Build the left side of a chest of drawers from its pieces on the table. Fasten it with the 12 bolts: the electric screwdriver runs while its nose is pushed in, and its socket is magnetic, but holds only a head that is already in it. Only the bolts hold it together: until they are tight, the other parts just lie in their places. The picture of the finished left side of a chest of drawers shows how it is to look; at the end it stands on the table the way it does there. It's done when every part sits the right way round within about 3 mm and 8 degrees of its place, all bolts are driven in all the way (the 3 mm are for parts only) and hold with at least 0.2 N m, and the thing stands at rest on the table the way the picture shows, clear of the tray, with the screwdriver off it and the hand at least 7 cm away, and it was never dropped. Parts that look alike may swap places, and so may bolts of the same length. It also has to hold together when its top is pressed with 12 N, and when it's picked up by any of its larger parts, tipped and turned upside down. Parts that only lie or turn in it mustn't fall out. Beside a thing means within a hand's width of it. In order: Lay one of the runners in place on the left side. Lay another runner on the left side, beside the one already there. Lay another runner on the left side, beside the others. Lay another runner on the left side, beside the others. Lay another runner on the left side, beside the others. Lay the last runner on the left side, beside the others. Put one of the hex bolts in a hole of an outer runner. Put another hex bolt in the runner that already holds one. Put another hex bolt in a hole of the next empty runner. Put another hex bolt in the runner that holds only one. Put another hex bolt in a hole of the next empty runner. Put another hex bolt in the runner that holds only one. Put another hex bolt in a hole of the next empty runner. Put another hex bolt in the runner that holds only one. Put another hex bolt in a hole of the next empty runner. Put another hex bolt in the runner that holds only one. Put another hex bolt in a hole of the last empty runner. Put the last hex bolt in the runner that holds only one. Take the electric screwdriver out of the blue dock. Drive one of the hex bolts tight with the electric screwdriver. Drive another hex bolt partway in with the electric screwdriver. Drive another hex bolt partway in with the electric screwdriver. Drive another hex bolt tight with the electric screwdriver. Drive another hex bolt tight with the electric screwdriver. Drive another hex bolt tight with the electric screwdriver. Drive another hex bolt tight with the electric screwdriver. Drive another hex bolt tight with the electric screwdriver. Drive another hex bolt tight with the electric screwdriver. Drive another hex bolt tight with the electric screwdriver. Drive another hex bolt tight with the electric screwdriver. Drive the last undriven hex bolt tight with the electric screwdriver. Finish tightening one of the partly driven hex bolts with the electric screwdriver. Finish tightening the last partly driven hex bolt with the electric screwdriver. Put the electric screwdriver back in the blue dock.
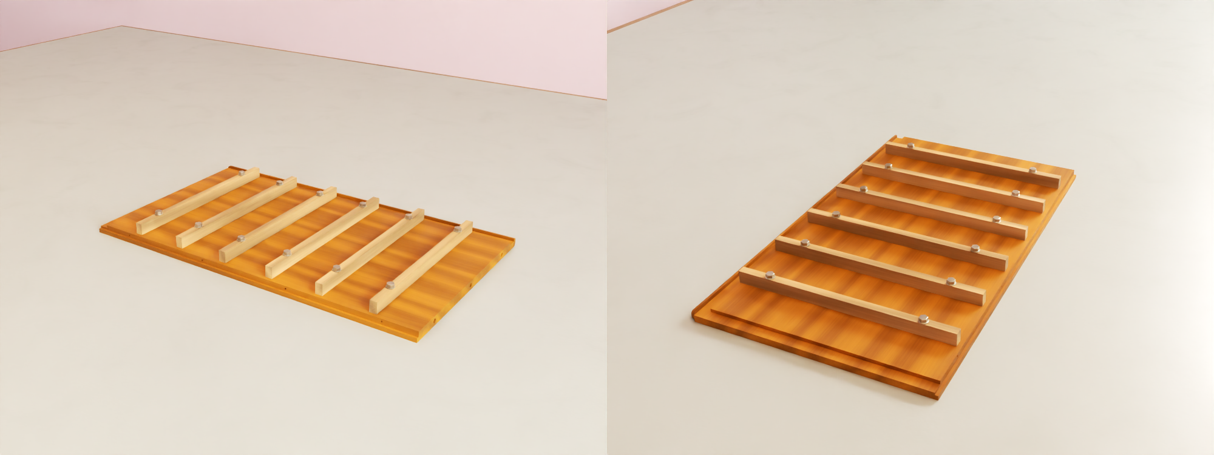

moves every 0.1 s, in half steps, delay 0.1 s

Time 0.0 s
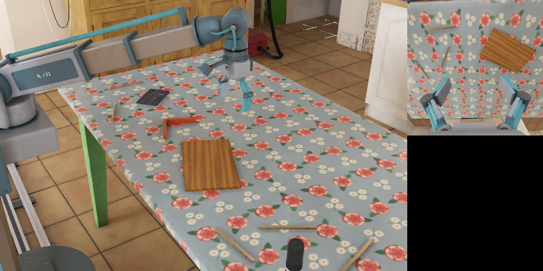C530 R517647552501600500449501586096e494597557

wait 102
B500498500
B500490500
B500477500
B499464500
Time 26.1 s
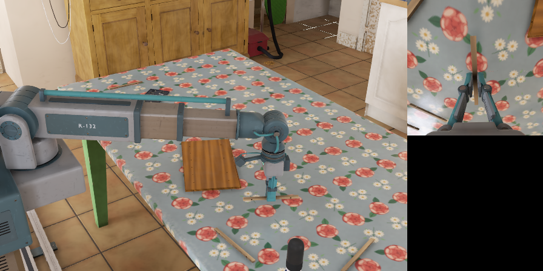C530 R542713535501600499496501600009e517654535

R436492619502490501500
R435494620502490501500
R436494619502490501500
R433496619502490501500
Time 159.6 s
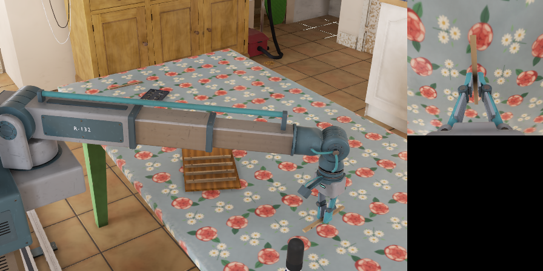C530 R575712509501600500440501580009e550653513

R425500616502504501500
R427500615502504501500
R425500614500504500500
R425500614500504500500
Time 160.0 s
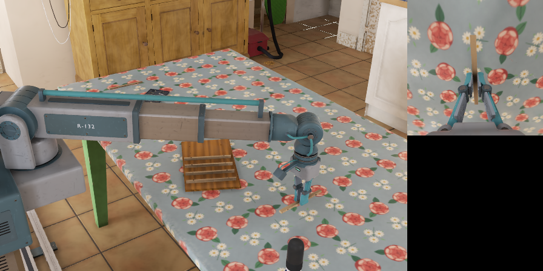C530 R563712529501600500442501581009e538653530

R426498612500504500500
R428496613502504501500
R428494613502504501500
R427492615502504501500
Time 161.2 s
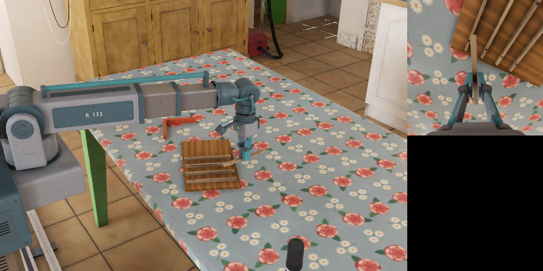C530 R526710586501600500448501585009e502651578

R429498614500504500500
R428496613500504500500
R426496612502504501500
R423496612502504501500
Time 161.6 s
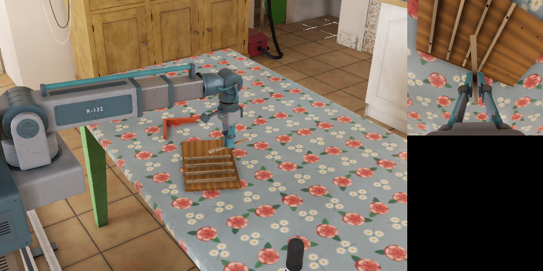C530 R514710605501600499450501586009e491651594

R422496611502504501500
R424496611502504501500
R424496611502504501500
R426498612502504501500
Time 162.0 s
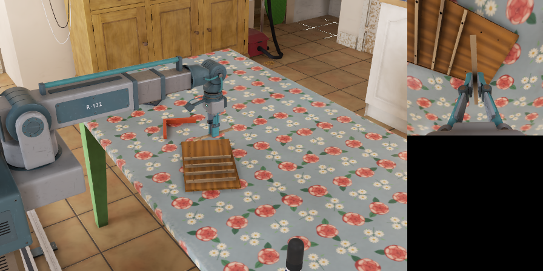C530 R501709624501600500452501588009e481650609

R425500614500504500500
R424500615500504500500
R425502614500504500500
R427504607502504501500
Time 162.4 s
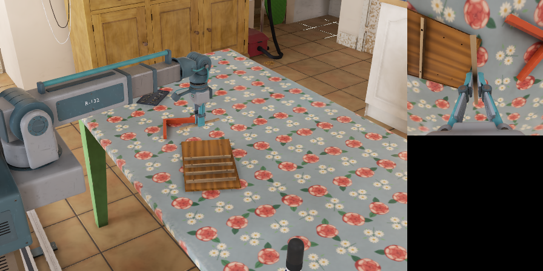C530 R489709643501600500454501589009e470650625

R431508601502504501500
R440514592502504501500
R448520584
R458526573
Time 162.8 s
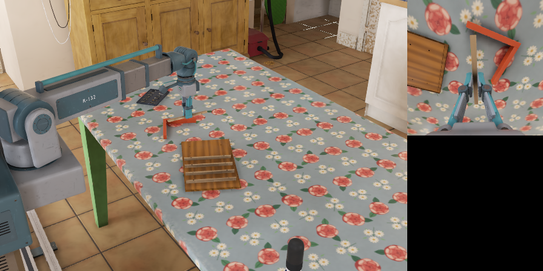C530 R477710660501600500456501590009e461651640

R466532559500502500500
R477538540
R487540522
R493534510
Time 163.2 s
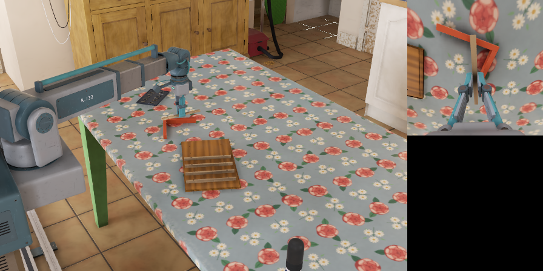C530 R471715671501600500457501590009e456655650

R497526505502500501500
R499516502
hold
hold
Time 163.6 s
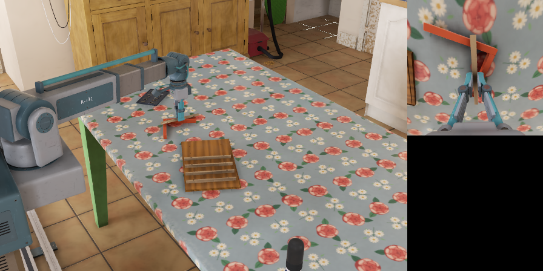C530 R470720672501600500457500590009e456660651

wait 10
R500500500500500500509
hold
hold
hold
hold
hold
hold
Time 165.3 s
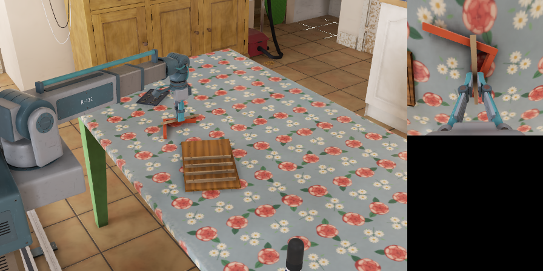C530 R470720672501600500457500590010e456660651

hold
hold
R500500500506500502500
R501500498513500506500
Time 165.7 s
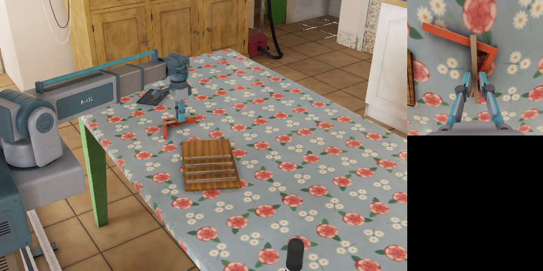C530 R470720672501600500457500590018e456660651

R500500497520500509500
R501500498528500512500
R502502497533500516500
R502502497536500518500
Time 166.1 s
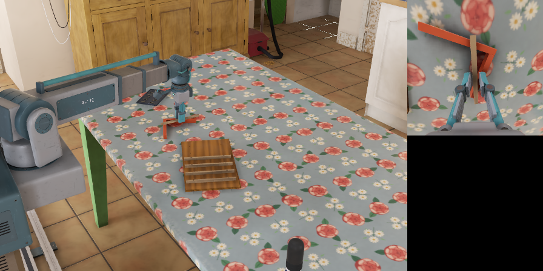C530 R470720672495599512457487590018e458660646

R502502497541500519500
R502500497542500520500
R502500497542502520500
R502500497542502520500
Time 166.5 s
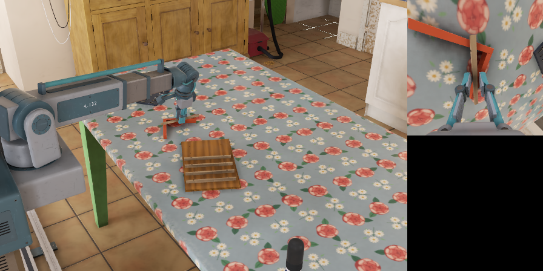C530 R470721671485593534460463584018e463663634

R501500498542500520500
R501502498541500519500
R501502498541500519500
R501502498541500519500
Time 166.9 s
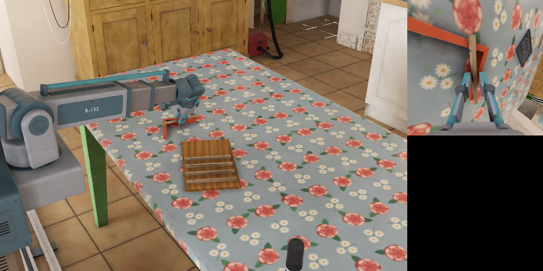C530 R471721671475580555466440572018e467669623

R502502497542500520500
R502502497542500520500
R502502497542500520500
R502502497541500519500
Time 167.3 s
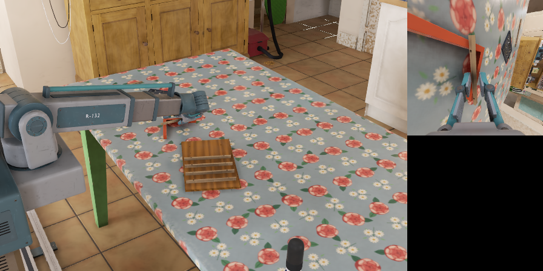C530 R471721671467561572474421555018e471678615

R504502498539502518500
R502502497535502517500
R501502498528500515500
R501502498525500513500
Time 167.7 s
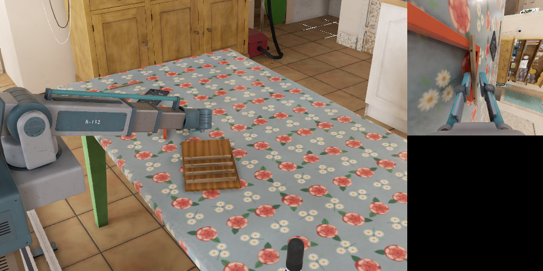C530 R471721670462541583483409537018e474688609

hold
R501500498509500504500
R500500500
hold
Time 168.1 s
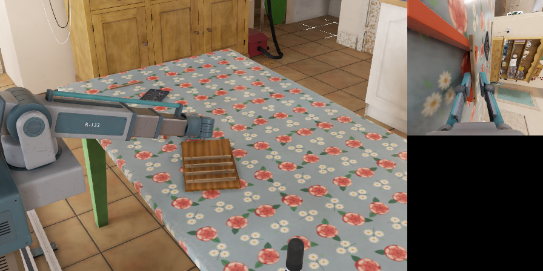C530 R471721670460531586487405529018e475694607

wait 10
R500500500500500500482
hold
hold
hold
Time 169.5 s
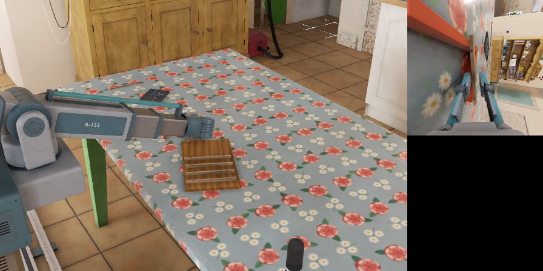C530 R471722670460531586487405528016e476694607

hold
hold
hold
hold
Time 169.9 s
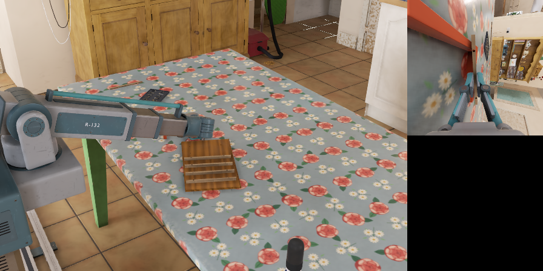C530 R471722670460531586487405528005e476694607

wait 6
R500496500
R500484500
R502468497497500500500
R506456485491500499500
R512452472482502497500
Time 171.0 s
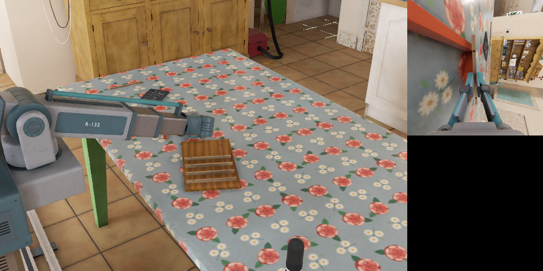C530 R471719670460532586487405529005e476692607

R518456457472504495500
R525464447466504493500
R528474439460506491500
R532482434455506491500
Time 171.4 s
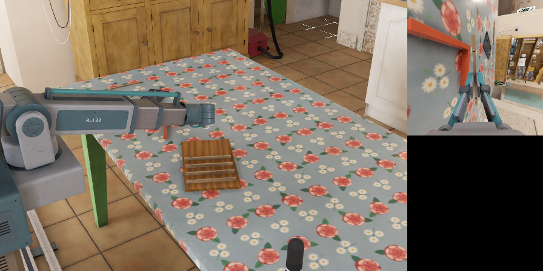C530 R474712664462544582485410541005e476680603

R531486431454508489500
R531492431454508489500
R531496431455508488500
R530502433455508488500
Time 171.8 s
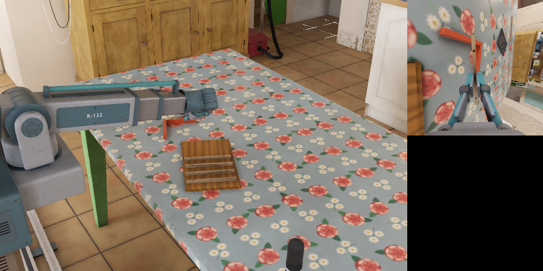C530 R479709653468565569483425563005e477668600

R530502433455510488500
R529504435455512488500
R530504433456512486500
R530504433456512486500
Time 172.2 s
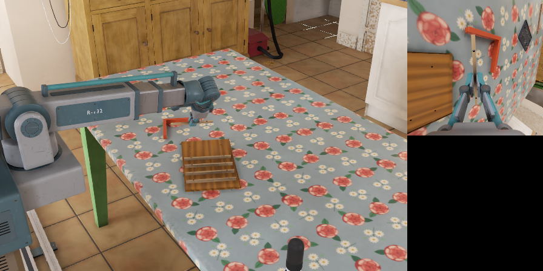C530 R484710641477583552482444581005e477659598

R532504434457512484500
R530506436457512484500
R531508439459510486500
R529510442462510485500
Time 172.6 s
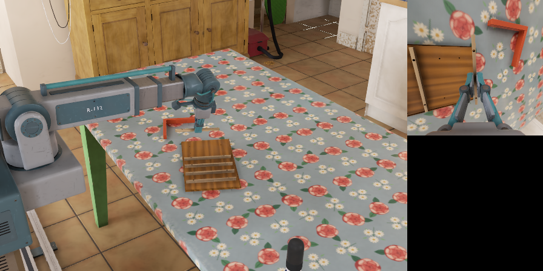C530 R489711630487594531485467593005e476654599

R526514445466510486500
R523520450470510486500
R520526458472508488500
R517534465475506490500
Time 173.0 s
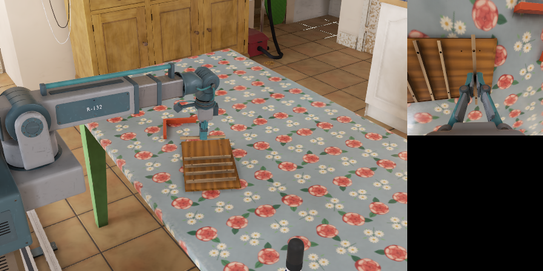C530 R494713621496599512489488599005e476654600

R512540476483504493500
R508542486491504496500
R502538494
R501528498
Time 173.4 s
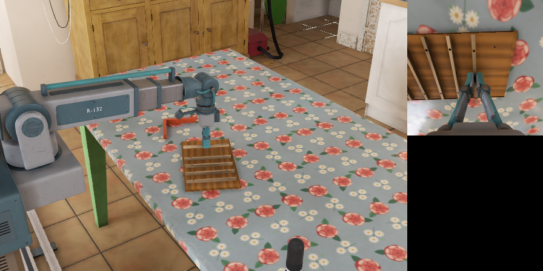C530 R496719616501600501492499600005e475659601

R500516500498500499500
R500508500
hold
hold
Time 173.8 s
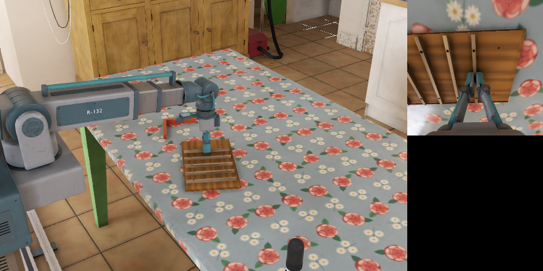C530 R496723616501600500492500600005e475662602

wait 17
R497500500
hold
hold
R500502500
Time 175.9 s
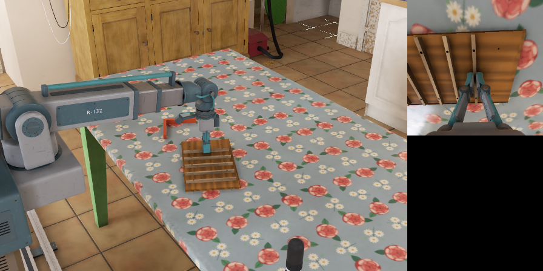C530 R496723616502600500492500600005e475662602

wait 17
R503498500
hold
hold
R500500500
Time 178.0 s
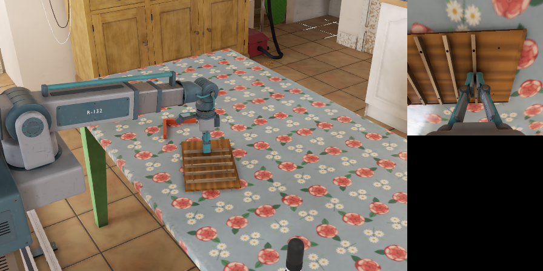C530 R496723616502600500492500600005e475662602

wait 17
R498502499
hold
hold
R500500500
hold
hold
hold
hold
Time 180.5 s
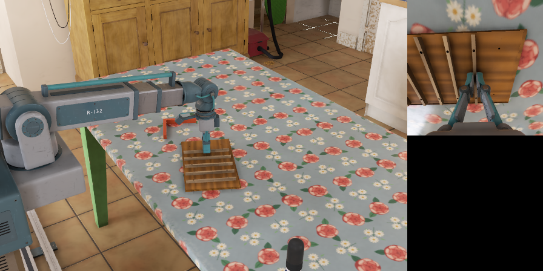C530 R496723616502600500492500600005e475662602

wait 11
R500500500500500500514
hold
hold
hold
hold
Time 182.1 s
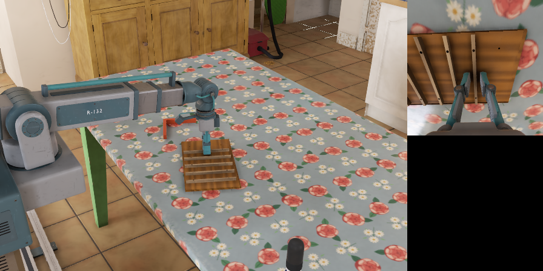C530 R496723616502600500492500600020e475662602

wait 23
R500490500
R500474500
R495458511
R483448527500498500500
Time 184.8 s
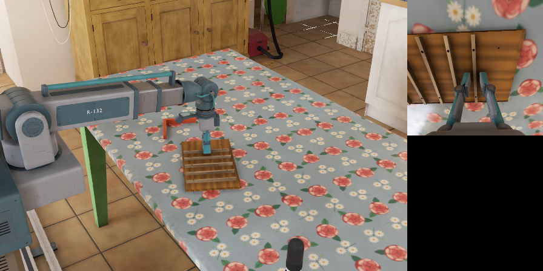C530 R496721616502600500492500600020e475661602

R466450552500496500500
R449456572500494500500
R437468593500492500500
R432478604500492500500
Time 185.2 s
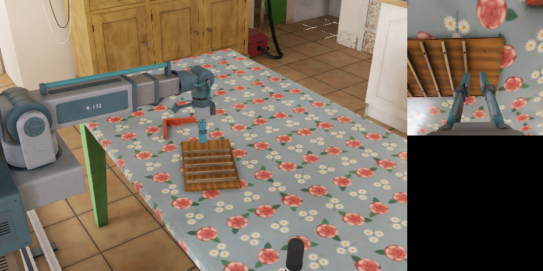C530 R492713623502600500490500600020e471654607

R427488610499492502500
R423492612500492503500
R423494612502492501500
R424496611502492501500
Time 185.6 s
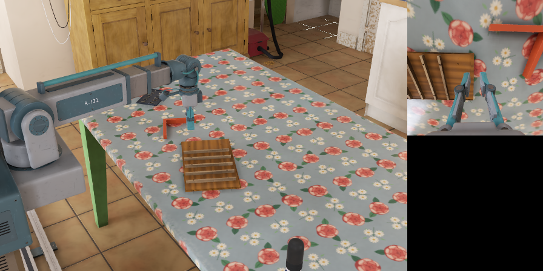C530 R480710640502600499486501599020e462651623

R426496612502492501500
R425498614502492501500
R424498615500492500500
R423500617500492500500
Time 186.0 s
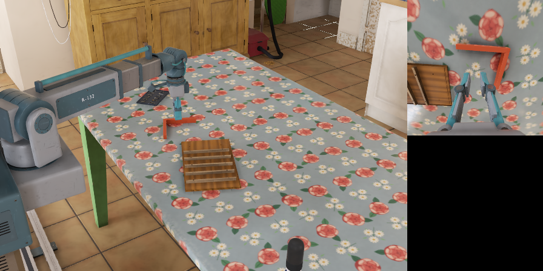C530 R467710659501600500481501598020e452651639

R423502617500492500500
R424502615502492501500
R425502614502492501500
R428502613502492501500
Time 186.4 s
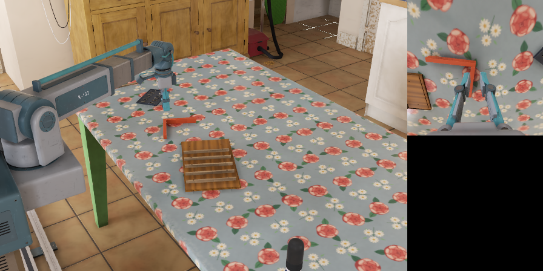C530 R455710679502600499477501597020e442651656

R428502613500492503500
R426500612500490503500
R425500614500492500500
R425500614500492500500
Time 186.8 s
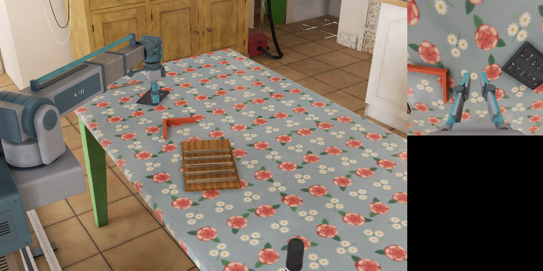C530 R442710698501600500472501596020e433651674

R427498615500492500500
R425496614502492501500
R425496614502492501500
R422498614502492501500
